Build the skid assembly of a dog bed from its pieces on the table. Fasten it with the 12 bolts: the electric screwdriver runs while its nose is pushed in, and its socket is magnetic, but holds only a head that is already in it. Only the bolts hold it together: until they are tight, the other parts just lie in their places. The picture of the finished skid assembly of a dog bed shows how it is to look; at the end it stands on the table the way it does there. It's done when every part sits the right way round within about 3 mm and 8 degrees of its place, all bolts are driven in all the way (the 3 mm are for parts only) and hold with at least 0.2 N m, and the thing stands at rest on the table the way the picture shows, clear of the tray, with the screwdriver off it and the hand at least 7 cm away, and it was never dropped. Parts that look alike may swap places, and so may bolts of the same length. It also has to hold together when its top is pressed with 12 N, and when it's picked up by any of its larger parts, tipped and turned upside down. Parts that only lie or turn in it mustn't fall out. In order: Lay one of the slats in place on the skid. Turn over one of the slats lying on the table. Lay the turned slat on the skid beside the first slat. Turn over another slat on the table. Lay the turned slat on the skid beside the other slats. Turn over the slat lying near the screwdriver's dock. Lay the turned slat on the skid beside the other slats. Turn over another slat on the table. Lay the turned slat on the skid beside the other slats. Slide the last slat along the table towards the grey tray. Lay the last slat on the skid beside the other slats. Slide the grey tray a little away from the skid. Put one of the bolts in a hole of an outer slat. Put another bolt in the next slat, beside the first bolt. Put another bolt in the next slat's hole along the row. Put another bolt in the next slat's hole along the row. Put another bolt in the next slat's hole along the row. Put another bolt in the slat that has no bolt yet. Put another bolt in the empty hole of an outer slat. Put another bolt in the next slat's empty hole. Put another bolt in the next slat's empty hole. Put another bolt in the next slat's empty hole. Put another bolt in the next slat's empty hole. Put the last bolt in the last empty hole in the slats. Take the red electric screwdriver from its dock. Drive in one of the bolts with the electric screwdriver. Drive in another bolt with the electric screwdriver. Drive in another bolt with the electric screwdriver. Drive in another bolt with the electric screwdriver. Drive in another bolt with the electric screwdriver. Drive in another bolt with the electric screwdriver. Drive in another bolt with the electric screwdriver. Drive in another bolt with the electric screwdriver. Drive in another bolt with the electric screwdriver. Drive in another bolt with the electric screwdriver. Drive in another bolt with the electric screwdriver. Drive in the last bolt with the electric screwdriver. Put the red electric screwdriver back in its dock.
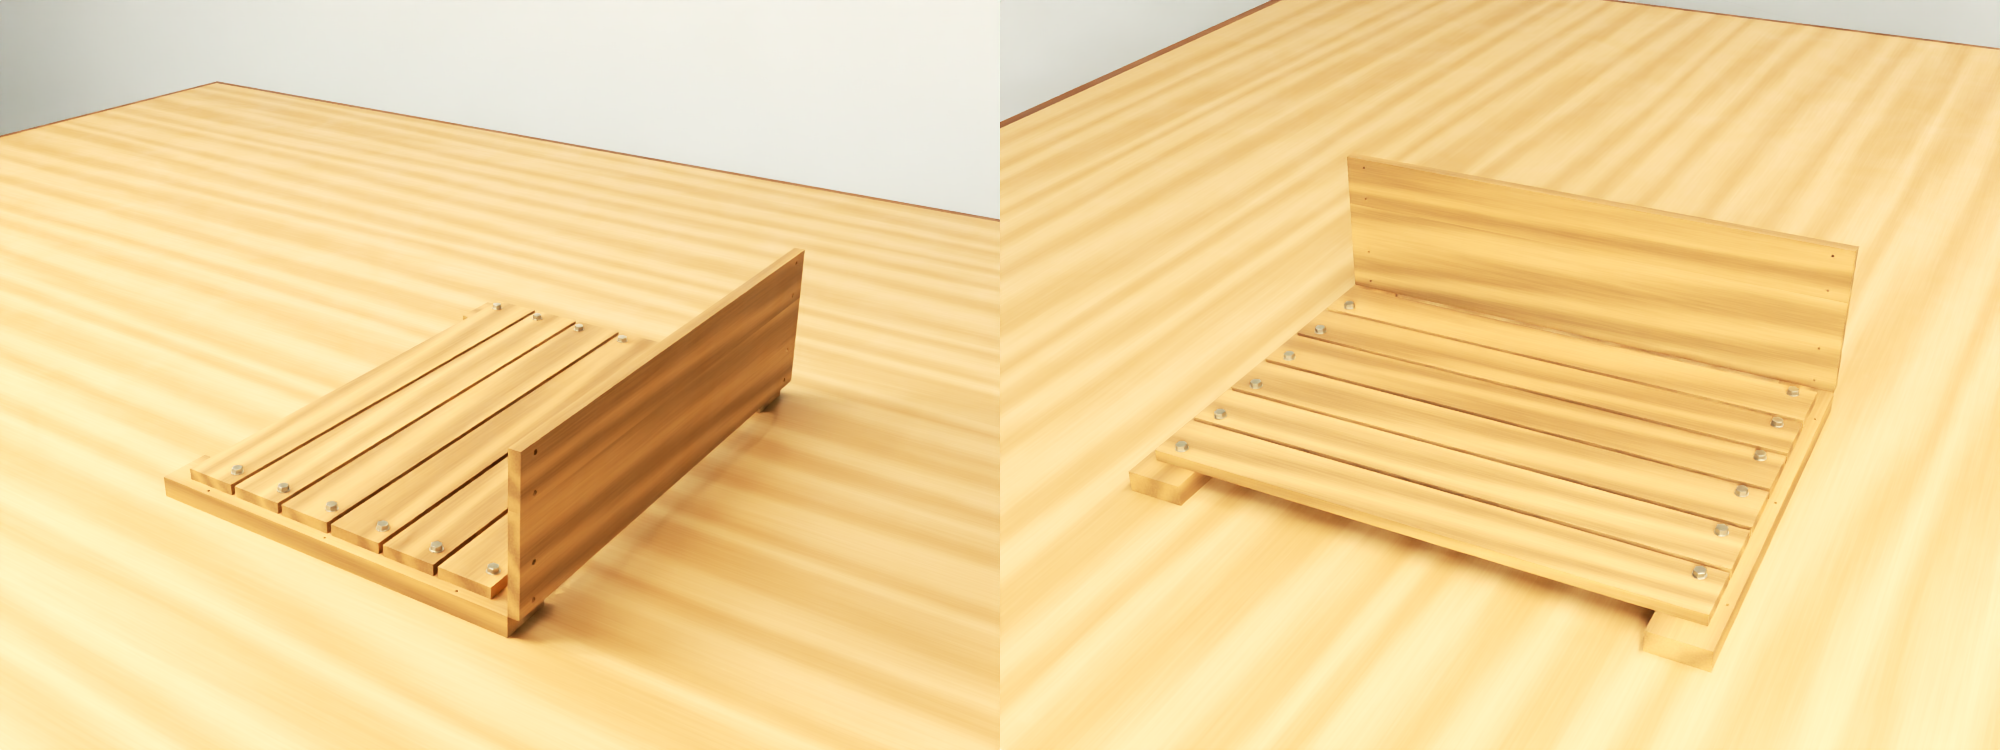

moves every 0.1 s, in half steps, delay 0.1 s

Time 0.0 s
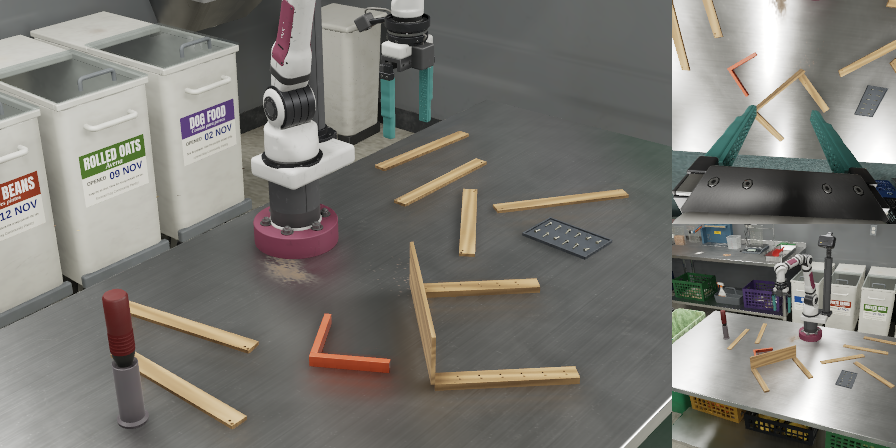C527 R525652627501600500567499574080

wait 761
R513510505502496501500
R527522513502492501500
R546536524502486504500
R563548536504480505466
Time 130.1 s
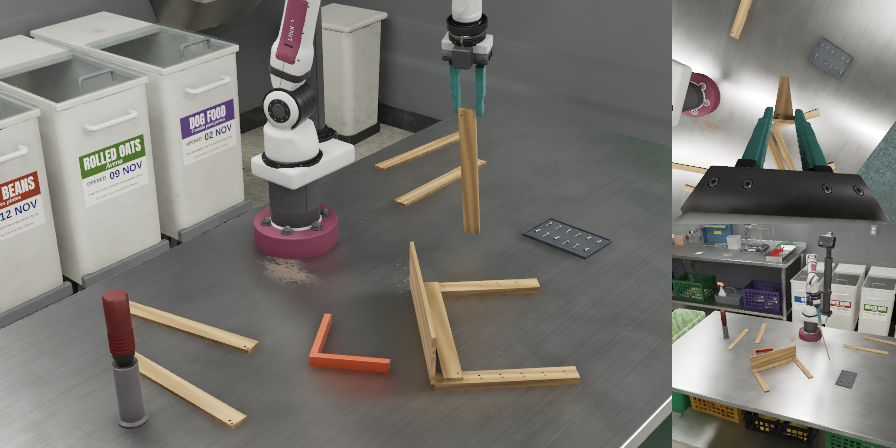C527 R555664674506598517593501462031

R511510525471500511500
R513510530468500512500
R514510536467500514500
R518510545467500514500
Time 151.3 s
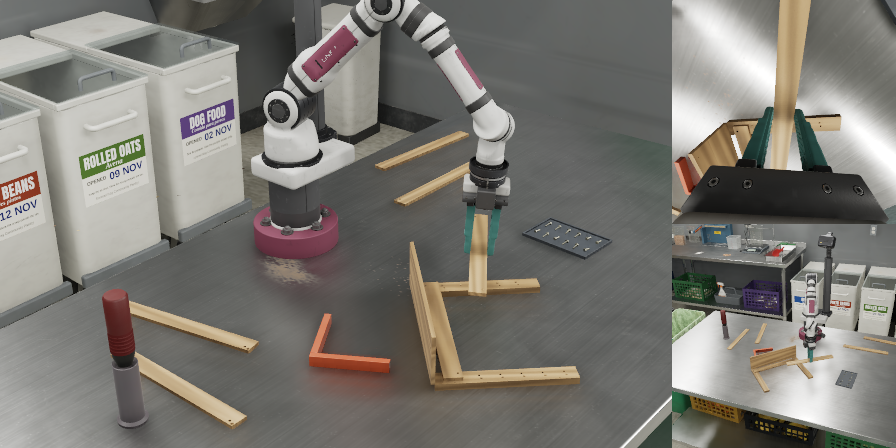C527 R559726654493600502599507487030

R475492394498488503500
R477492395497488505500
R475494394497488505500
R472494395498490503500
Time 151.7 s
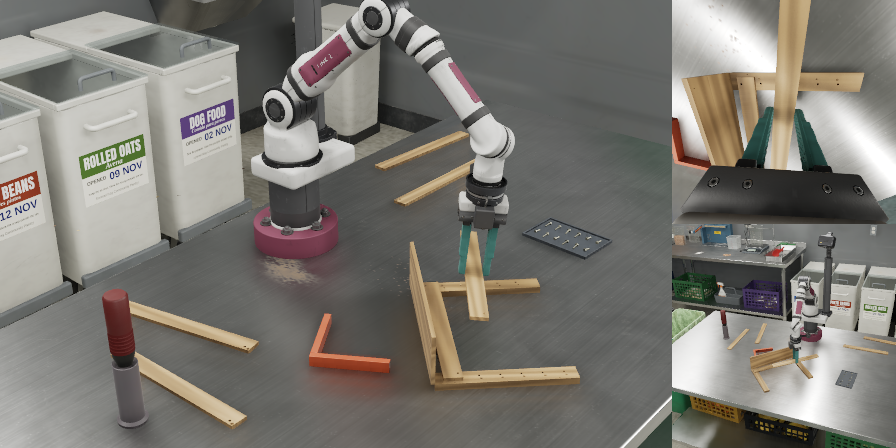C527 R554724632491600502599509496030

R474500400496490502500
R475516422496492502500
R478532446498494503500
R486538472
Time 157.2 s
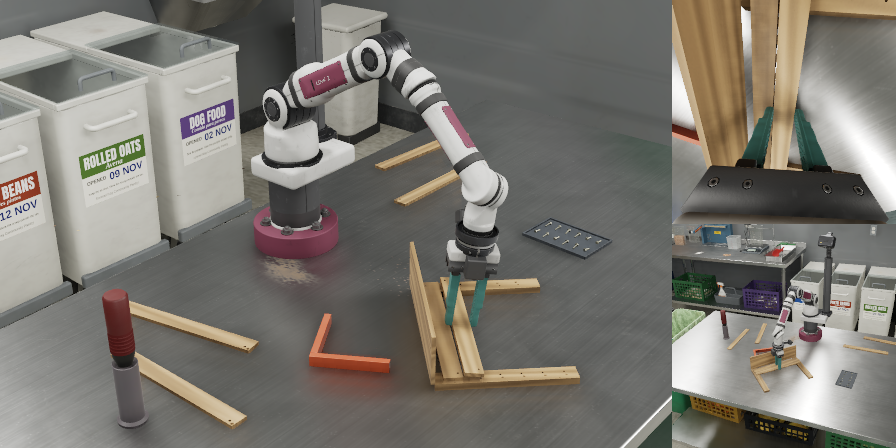C527 R547735609488599500599512504030

hold
hold
hold
hold
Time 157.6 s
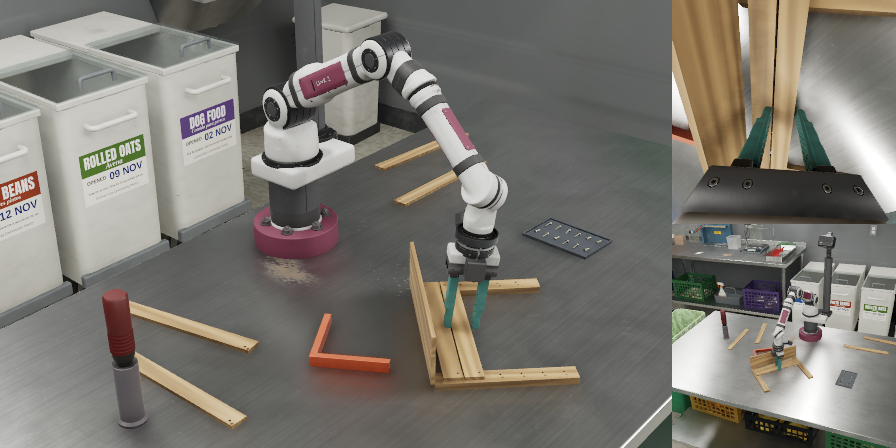C527 R547735609488599499599512504035

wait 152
R500496500
R502476501
R503452502500500500507
R502424497496498495500
R497404494493494492500
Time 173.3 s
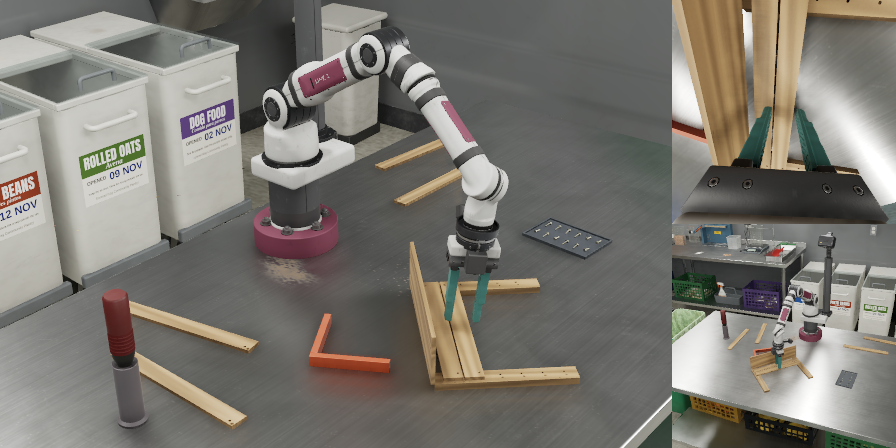C527 R547732609488599499599512504035

R483396493492490491500
R463404493491486492500
R432432491496476495500
R407466493502468501500
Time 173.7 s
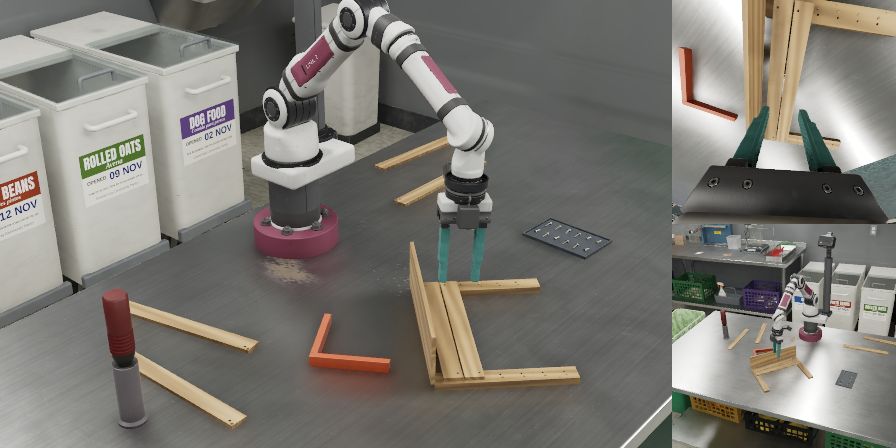C527 R544710607496600492599505510042

R394500493507464504500
R389522492509462505500
R388532494510462506500
R387532496510464506500
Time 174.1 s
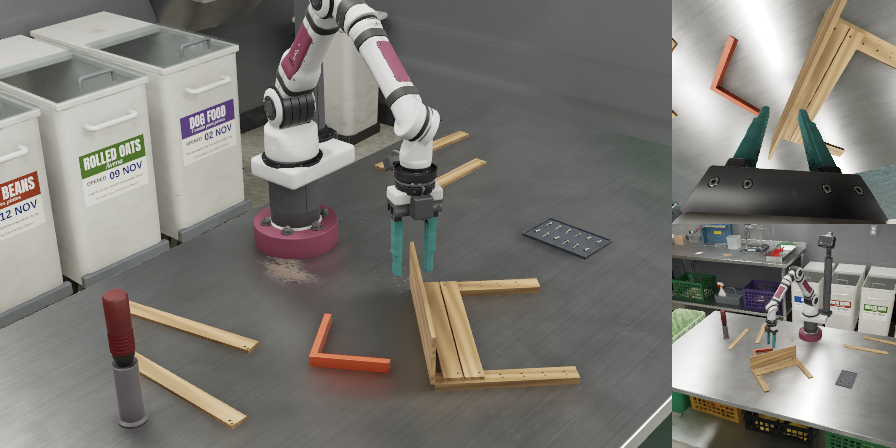C527 R523708606498600494594504535042

R387532496509466505500
R388532494508466502500
R388532494506466501500
R390532495504468500500
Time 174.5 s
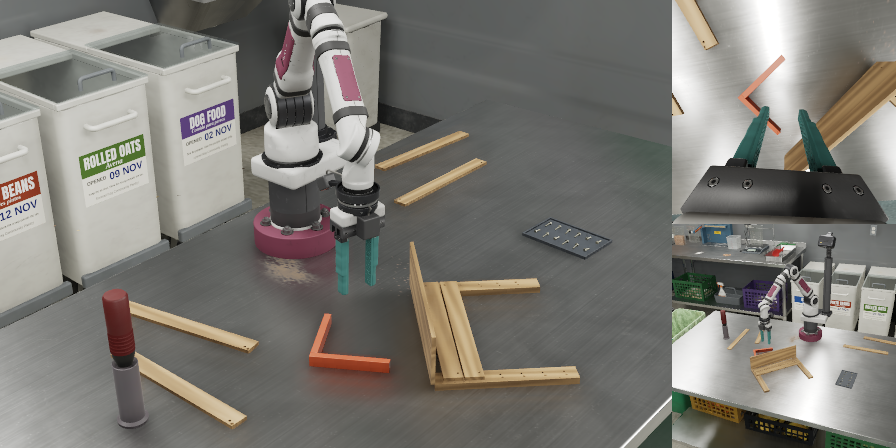C527 R501714605498600500582502557042

R389534492503468499500
R389534492500470500500
R388534494498470499500
R392534496498470499500
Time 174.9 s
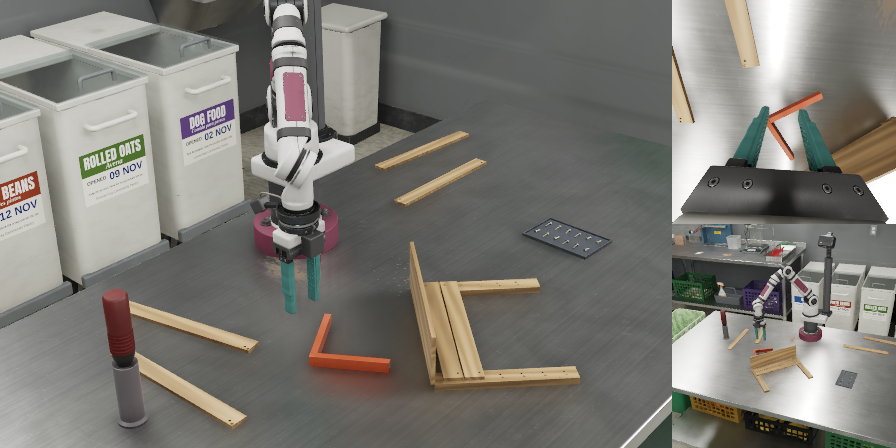C527 R478721604500600501567499575042

R404538499497474501500
R424540501496480502500
R455540502499488502500
R483536502
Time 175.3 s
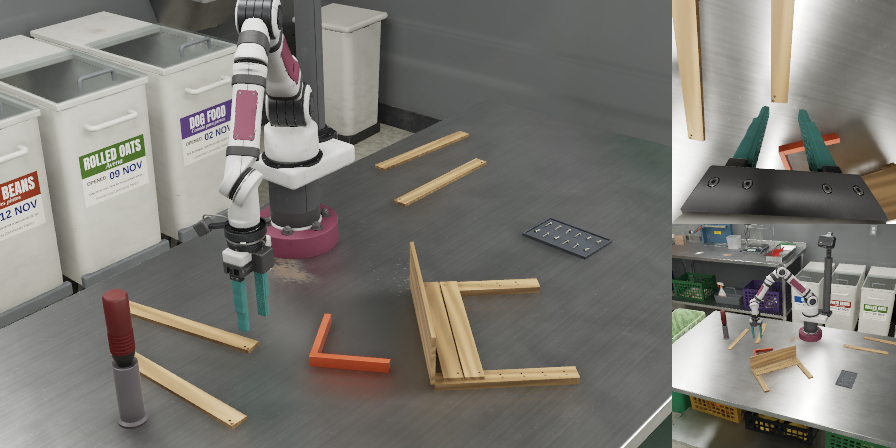C527 R459728604502600500552499585042

R497522501
R500508500
R500502500499500502500
hold
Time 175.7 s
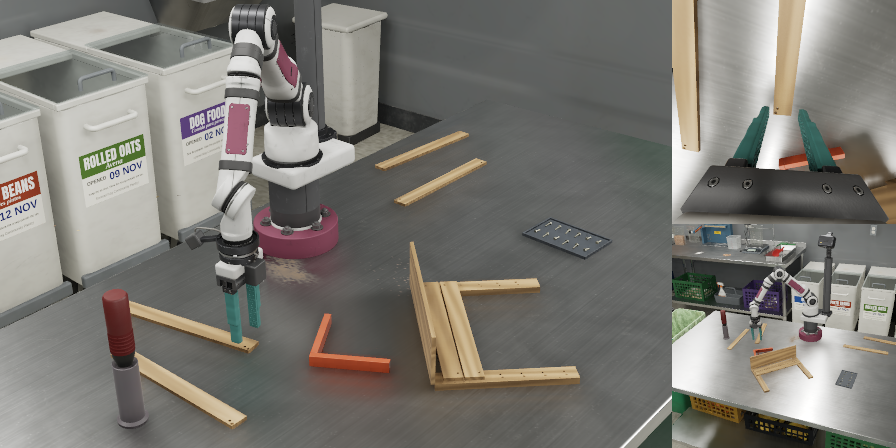C527 R457733604502600500550499586042

R500500500
hold
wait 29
R500502500
R500508500
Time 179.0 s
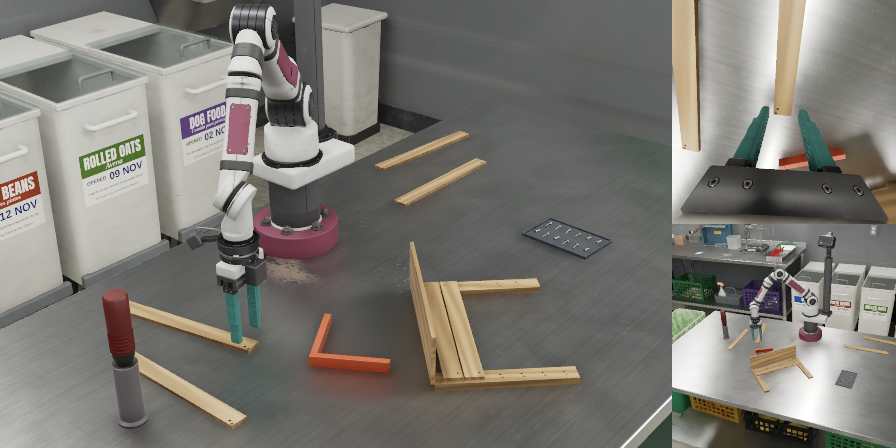C527 R457733604501600500550500587042

R498516499
R498522499
R498524499500498500500
R500518500
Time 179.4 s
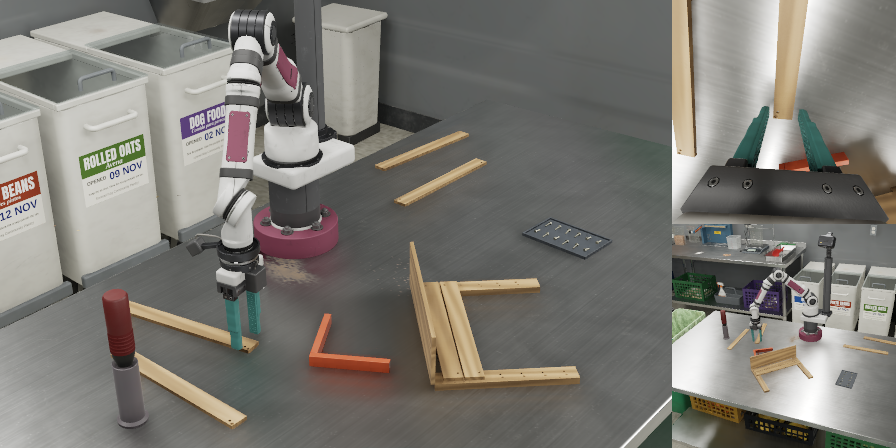C527 R457737604501600500550500587042

R500514500500500500497
R501508498500500500496
R501502498500500500509
R500500500500500500497
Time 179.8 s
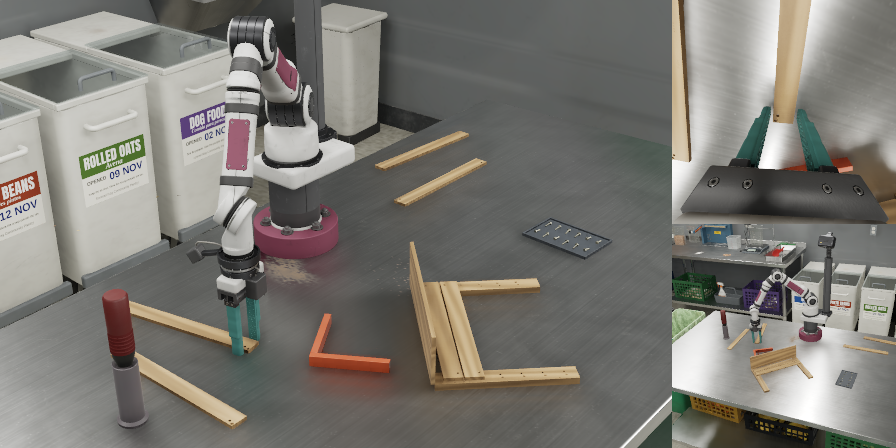C527 R457740604501600500549499587038

hold
hold
R500500500500500500497
hold
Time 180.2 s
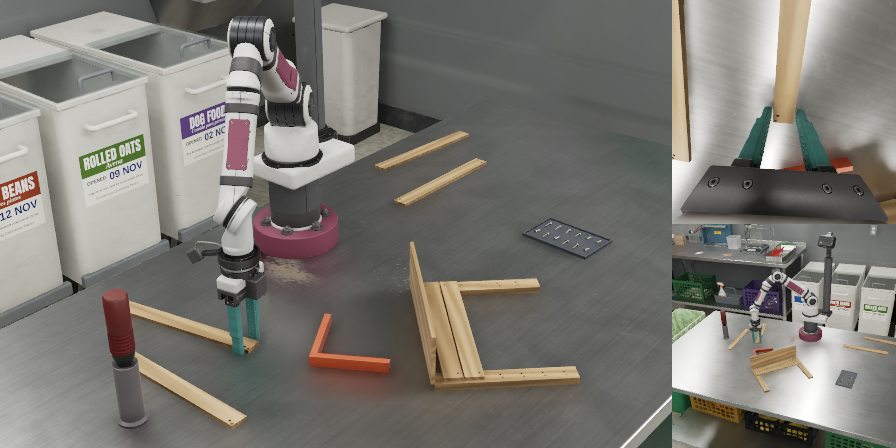C527 R457740604501600500549499587035

R500500500500500500497
hold
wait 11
R500492500
R501476498
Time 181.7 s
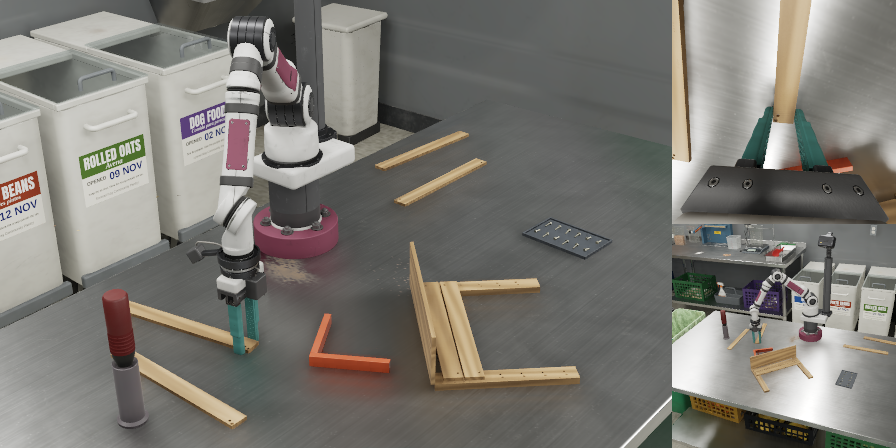C527 R457740604501600500549499587031

R501454498
R502434497
R505416496499502502500
R506402494
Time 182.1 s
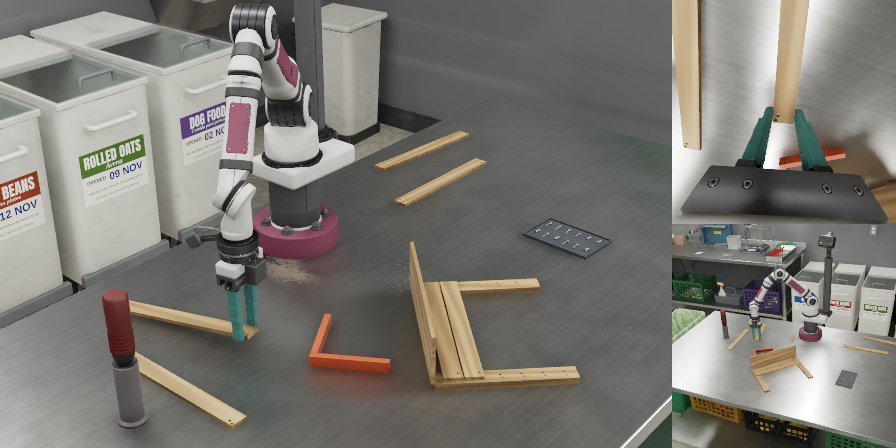C527 R457731604501600500550500587031

R507396492
R508396491
R509396489501502498500
R510396490
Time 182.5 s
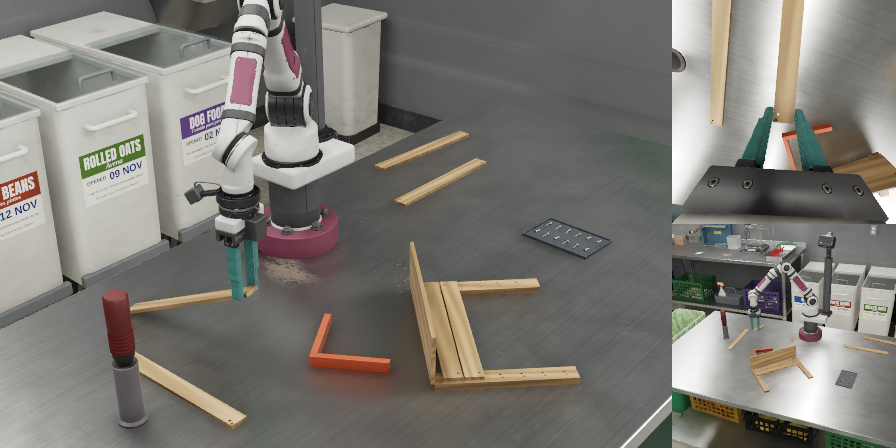C527 R458710602500600499550501586031

R513396489503502499500
R515398486502502501500
R518398480502504501500
R522398478501508498500
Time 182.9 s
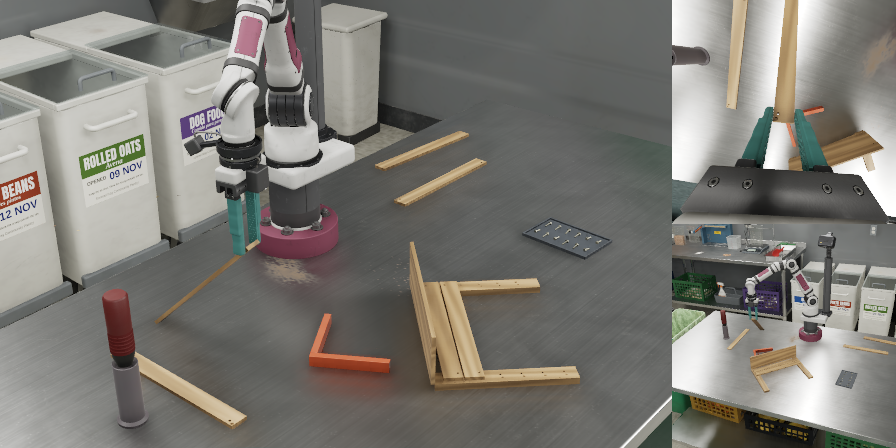C527 R461688599501600499552500586031

R530406471501514498500
R541416464500518500500
R550440460500518500500
R555470455500516500500
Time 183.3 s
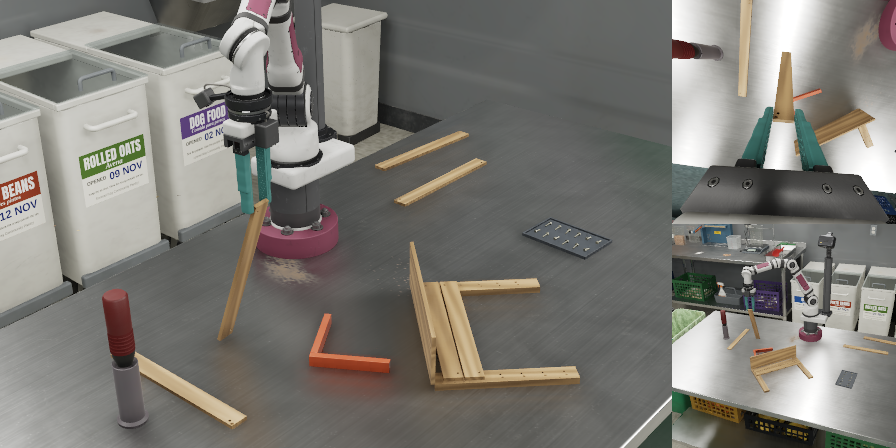C527 R467668593501600499559500581031

R550492460500512500500
R541502468498508499500
R528504479498504499500
hold
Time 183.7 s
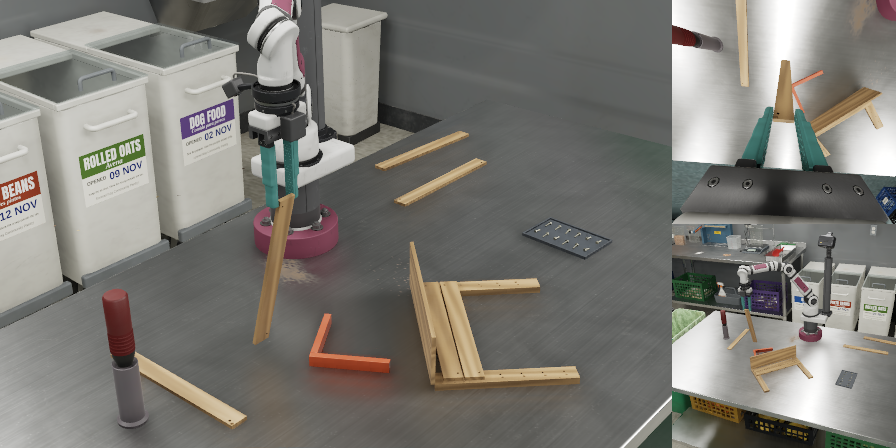C527 R477664586500600500566500575031

R504500498
hold
hold
hold
hold
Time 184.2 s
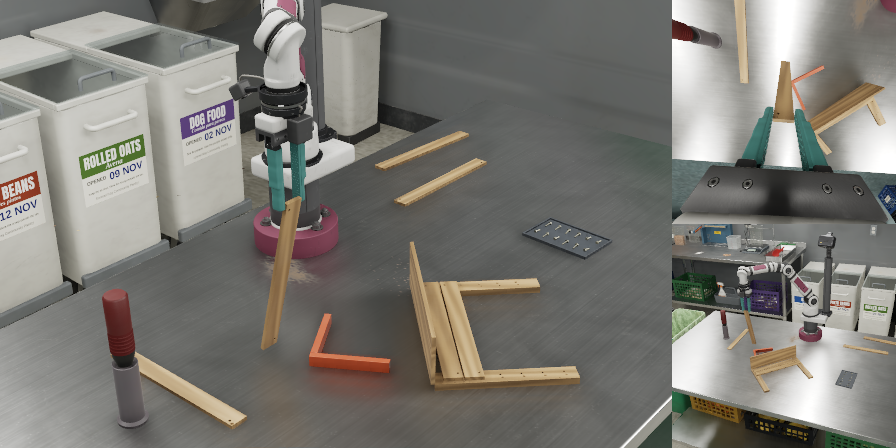C527 R479664584501600499567500575031

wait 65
R499500502501500498495
R495502504496500495500
R491506508492500491500
R483508513486500485500
R477510519481500477500
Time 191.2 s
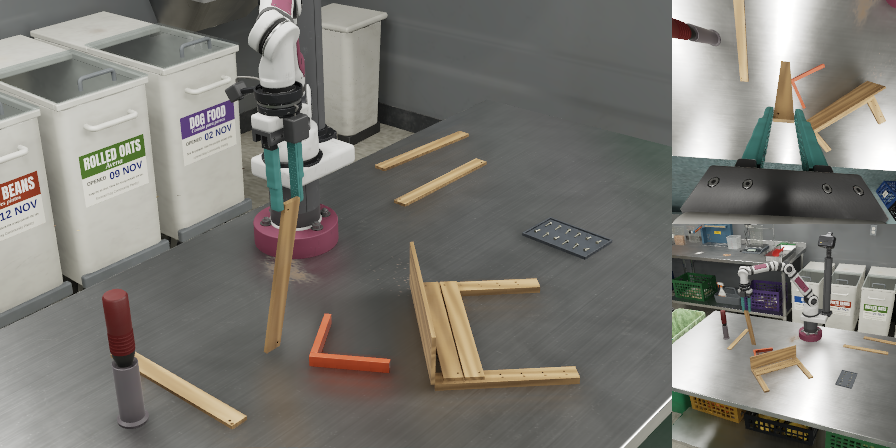C527 R478665585504600496567500574031

R472510525478500474500
R469510531476500473500
R456514542477500476500
R443518553481500480500
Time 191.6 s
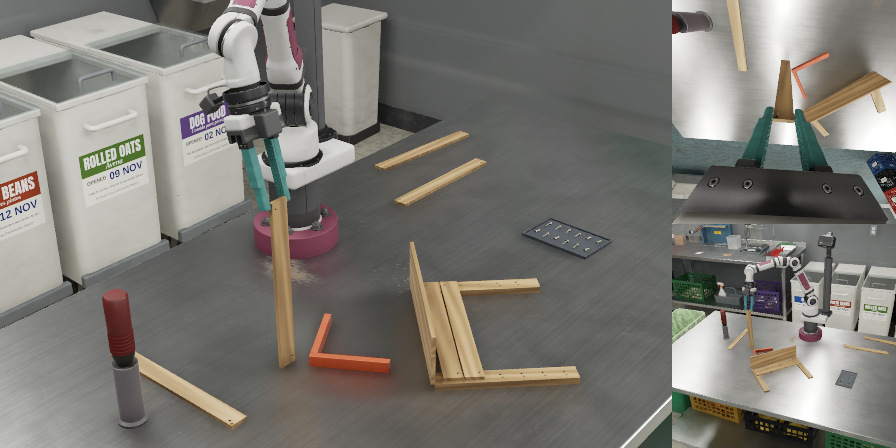C527 R473667590523595480567500574031

R430520564491500488500
R420522572
R418528575
R419536574504500505500
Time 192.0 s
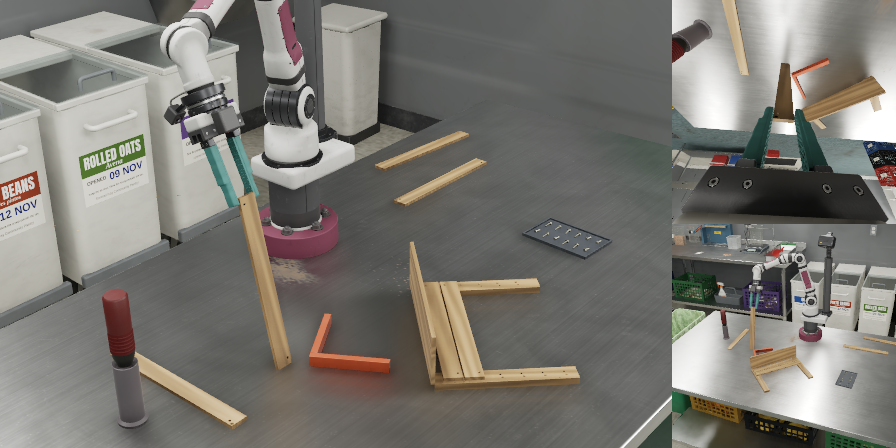C527 R459671603533590470567500574031

R422542573508500507500
R422548573511500509500
R423558571514500512500
R425566568516498516500
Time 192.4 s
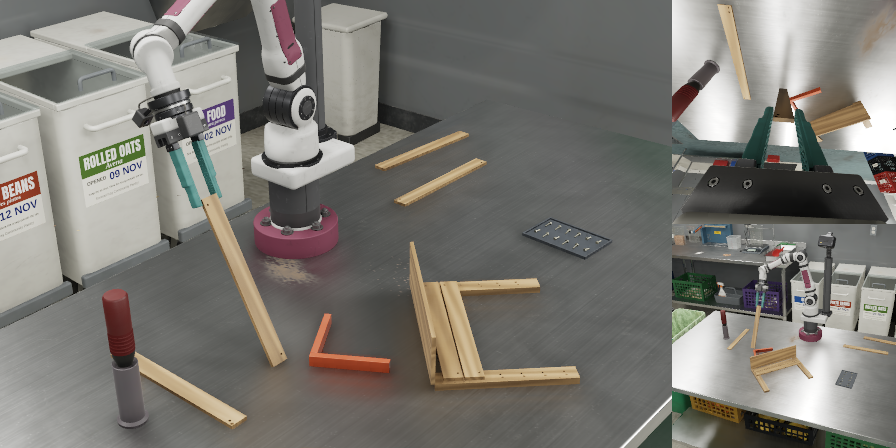C527 R442679618530591472567500574031

R429572565517498519500
R432578563520500521500
R439586555522500522505
R445594549521500523500
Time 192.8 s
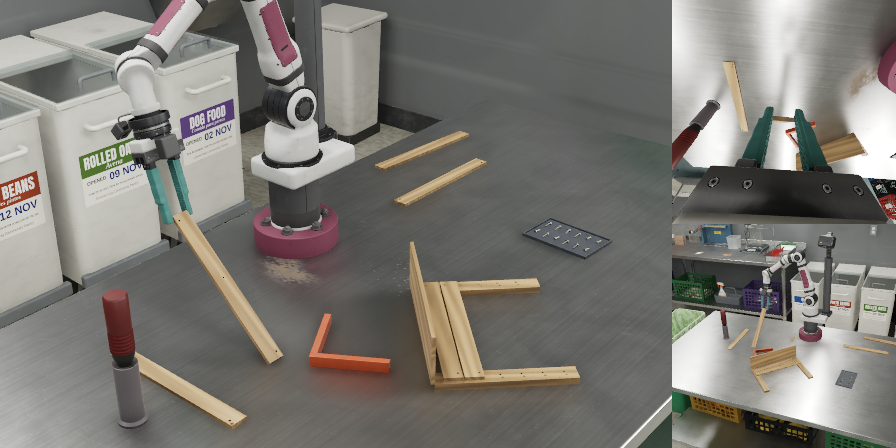C527 R427694631520596482567500574031

R453600542519500523500
R462604534517500519500
R470606524513498514500
R477604519509498512500
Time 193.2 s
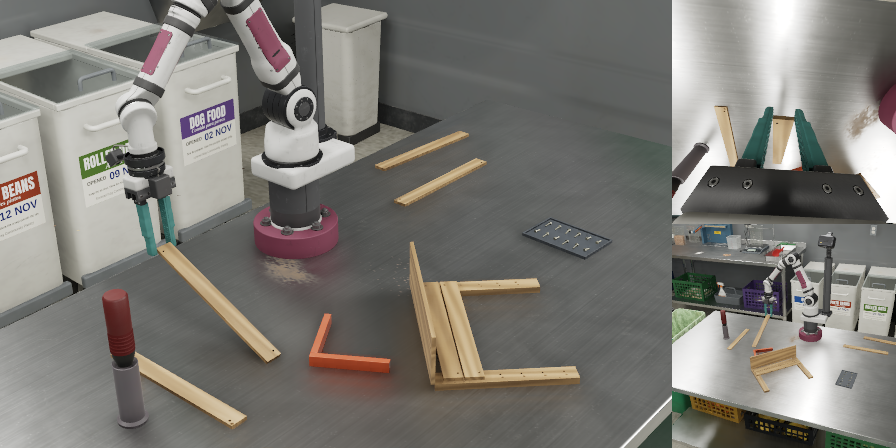C527 R417715640507600494568499574031

R486592513
R493576505503500506500
R495556502
R498538499501498503515
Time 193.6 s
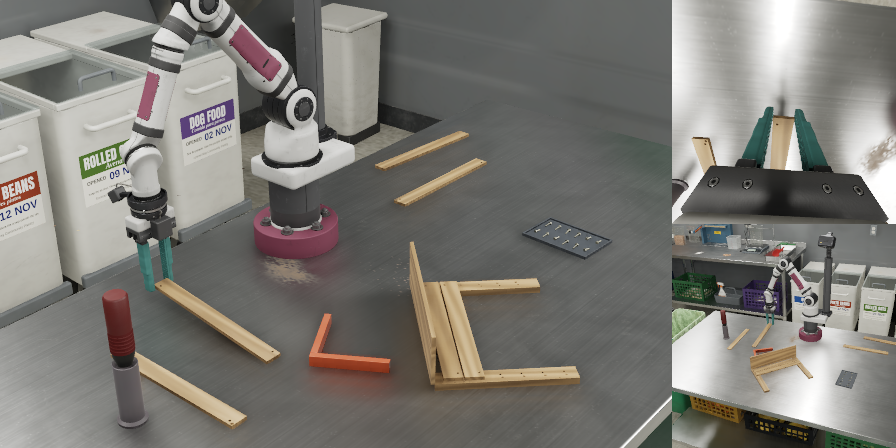C527 R414734644502600499568500574031

R500520500
R500506500500500500500
hold
hold
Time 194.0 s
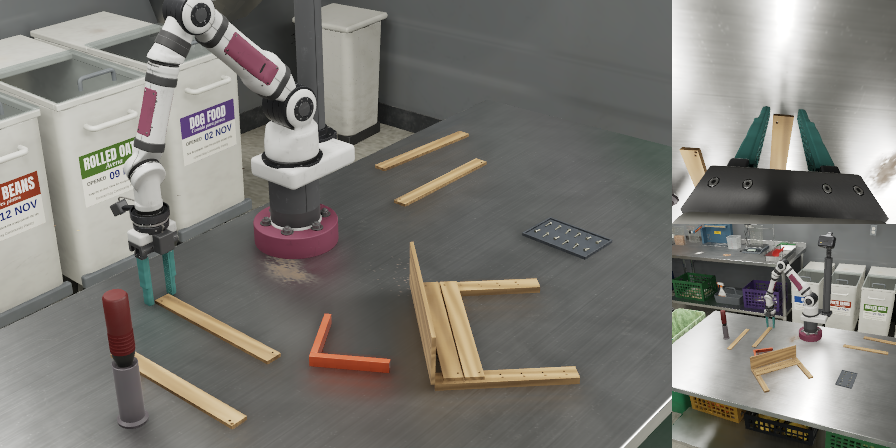C527 R414739644501600499567500574046

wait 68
R501498498
R502484497
R508470491
R528468467
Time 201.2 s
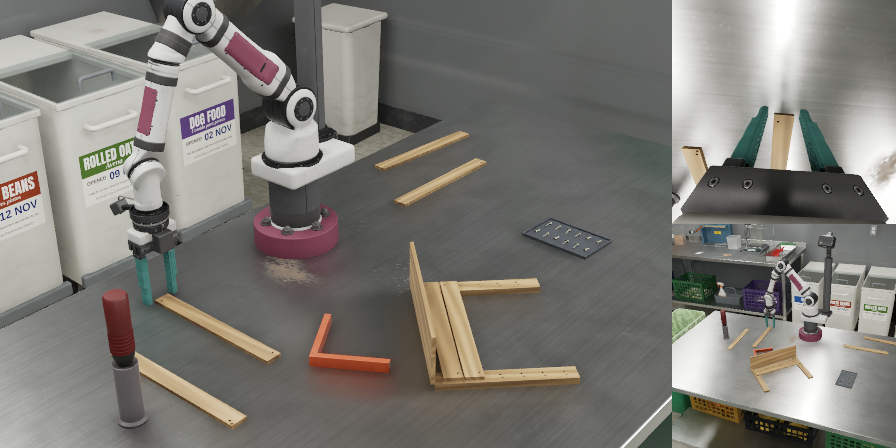C527 R414738643501600499567500574046

R549474443
R561478429
R570480429
R575480432
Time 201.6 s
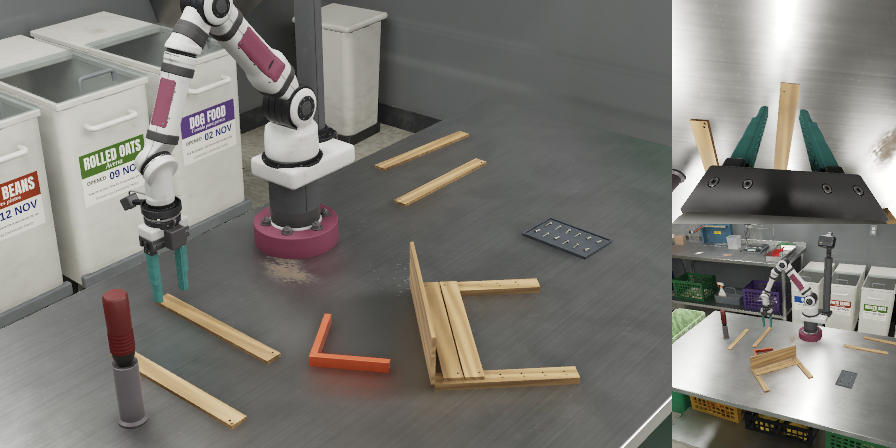C527 R422732634500600500567500574046

R578482439
R571494448
R557506461
R534520480
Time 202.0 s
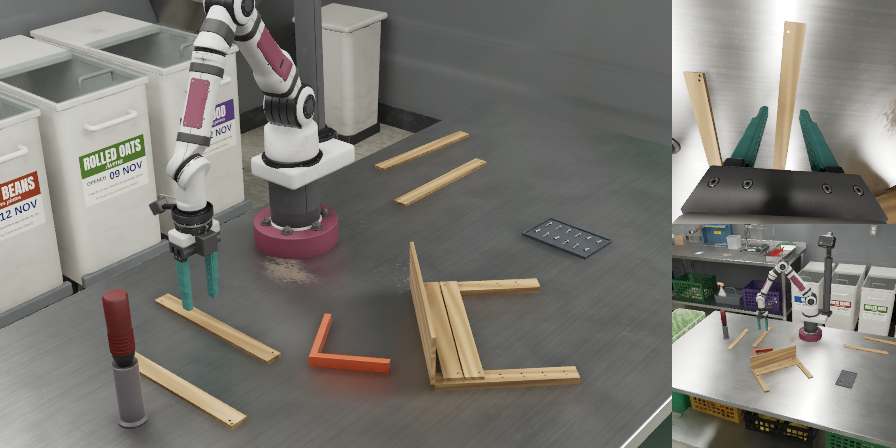C527 R437729621499600500567500574046

R514526492
R503520499
hold
hold
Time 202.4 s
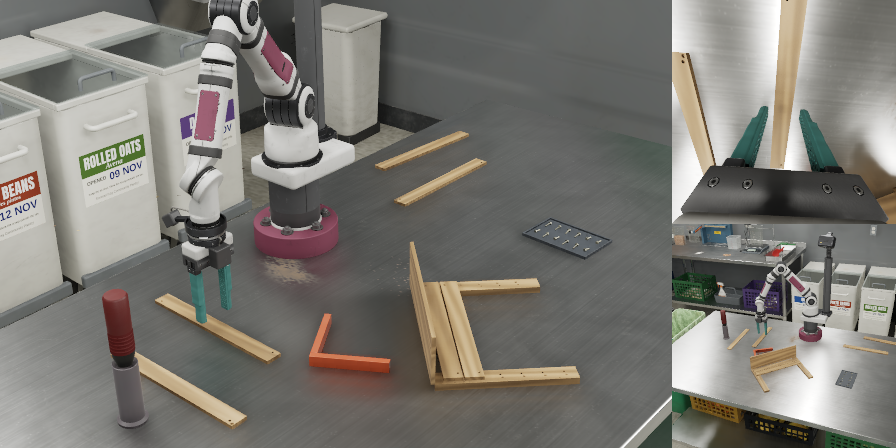C527 R442733618500600500567500574046

hold
hold
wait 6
R500500500500502500500
hold
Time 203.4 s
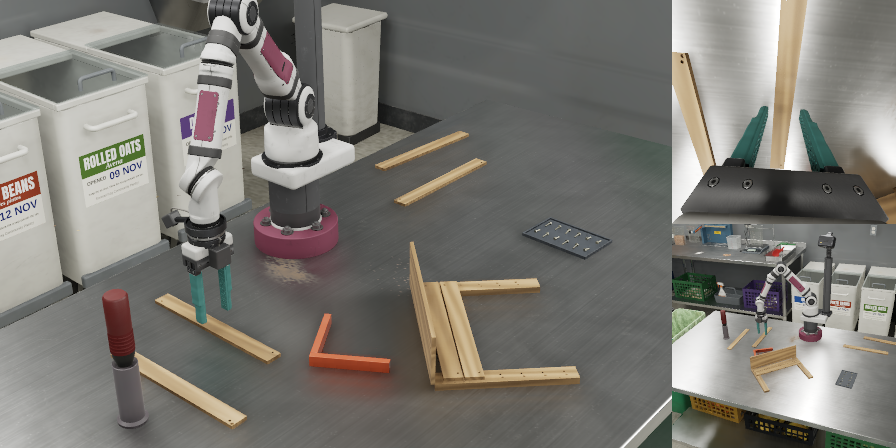C527 R442733618501600499567500574046

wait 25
R500502500
R498508499
R499516497500498500500
R501522498
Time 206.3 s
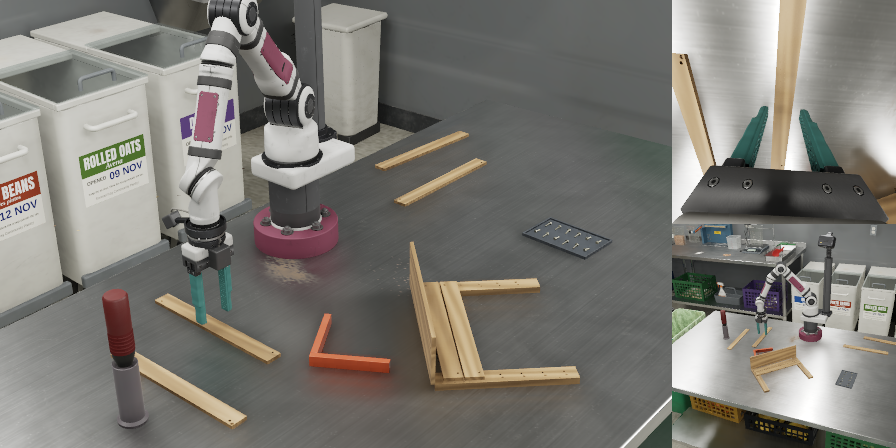C527 R442734618501600500568500573046

R501522498
R500518500
R500514500499500502480
hold
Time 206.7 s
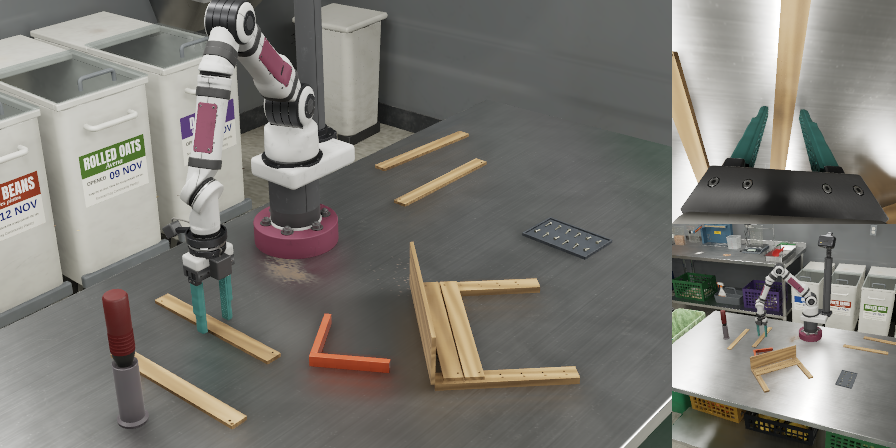C527 R442738618501600500567500574046

R500502500
hold
hold
hold
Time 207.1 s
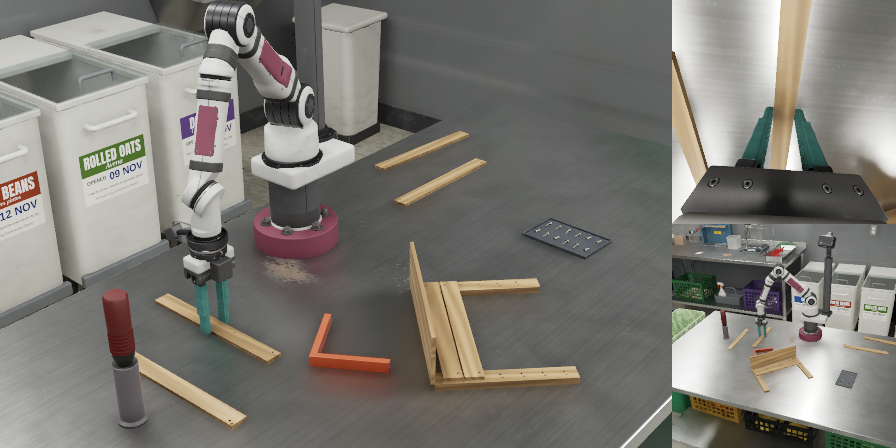C527 R442739618500600499567501574030

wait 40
R500494500
R500476500
R509458496500502500500
R535452479500510500500
R562452464499516502500
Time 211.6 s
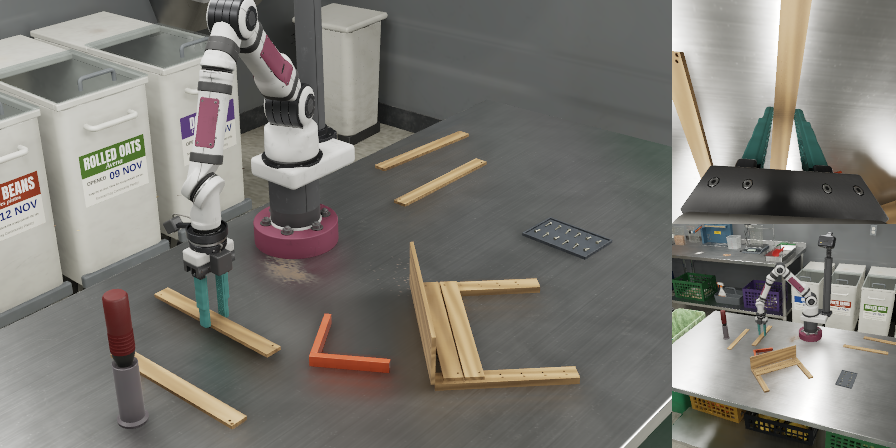C527 R442734618500600499568501574030

R581456459499520502500
R593462461497522501500
R600466469497522501500
R601466479498522499500
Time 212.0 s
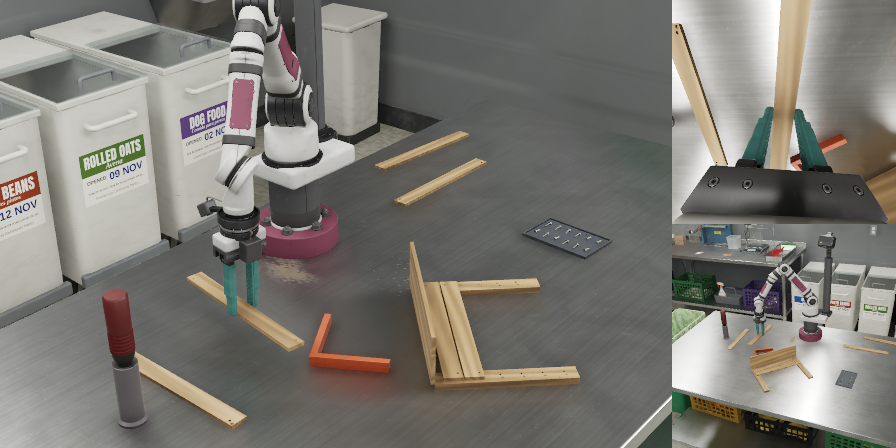C527 R458725610497600498577504564030

R603466489498522499500
R606468496498520499500
R606472503498518499500
R608474508498518499500
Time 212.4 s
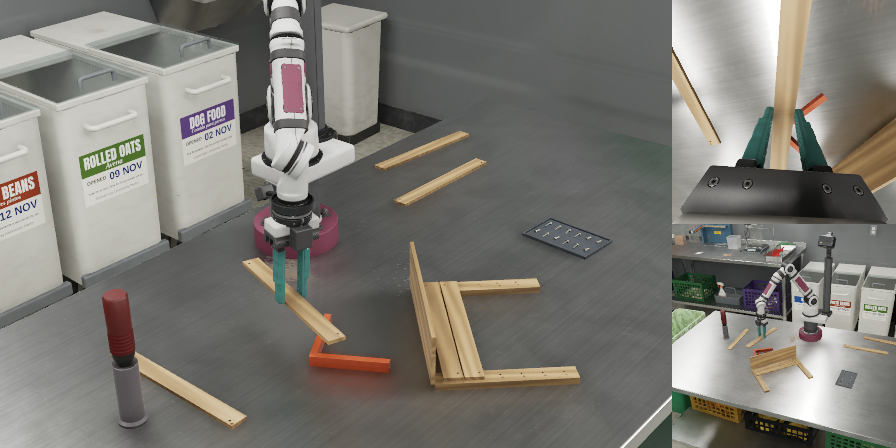C527 R479718607494600497586506551030

R609474511498518499500
R606474512500518500500
R606474512500518500500
R604474511500518500500
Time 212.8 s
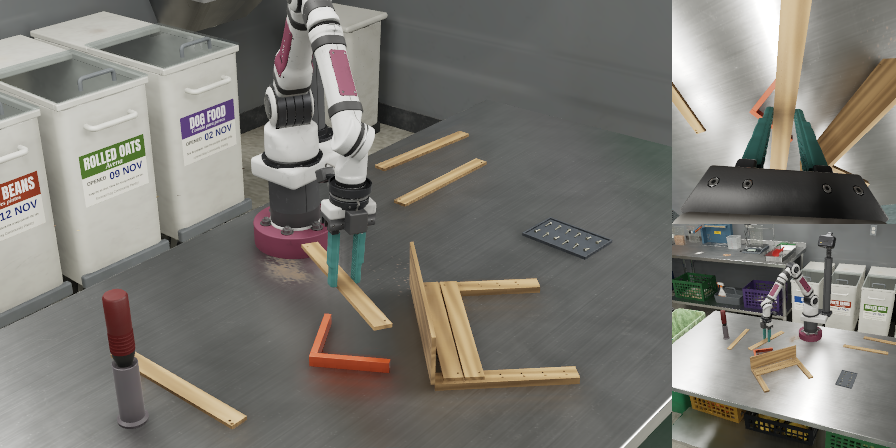C527 R501712609492600497591509540030

R606470507498518499500
R606468503497518501500
R607468498499520502500
R608470497500520500500
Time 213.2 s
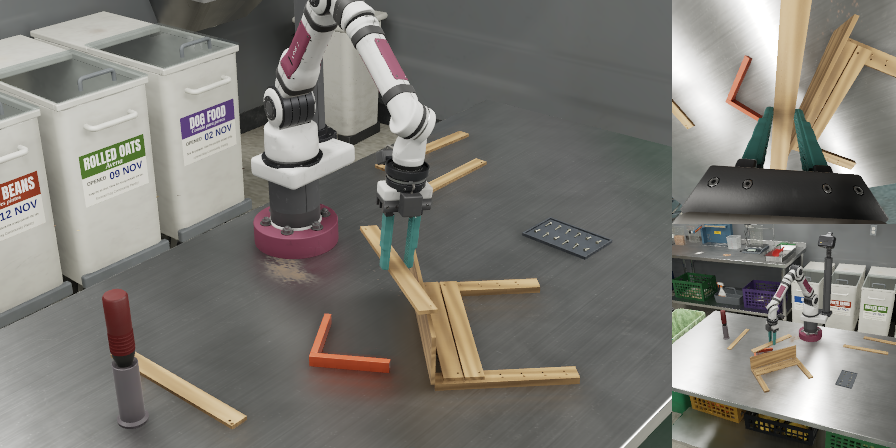C527 R522706610489599497596511527030

R608476497500520500500
R603492496499520502500
R593526495497518501500
R575562497498514499500
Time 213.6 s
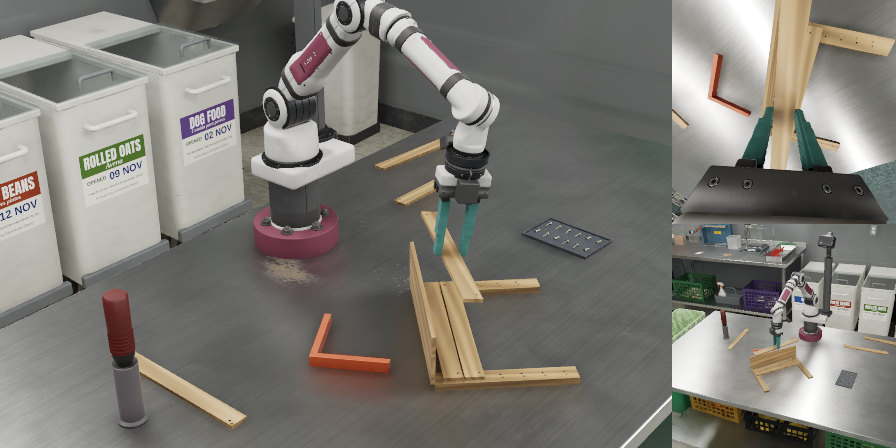C527 R544701610486599499598514513030

R551590499499510497500
R530602501
R515598502499502497500
R506584501498502499500
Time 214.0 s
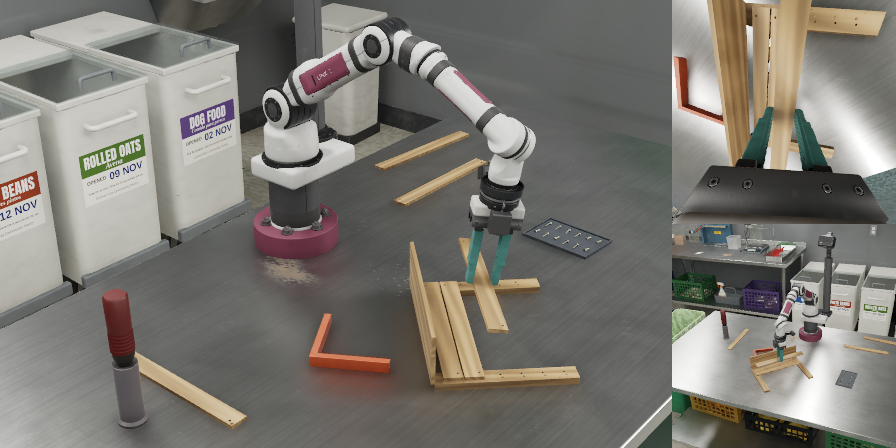C527 R555717609485599499599515505030

R500562500
R497542501
R497520501
hold
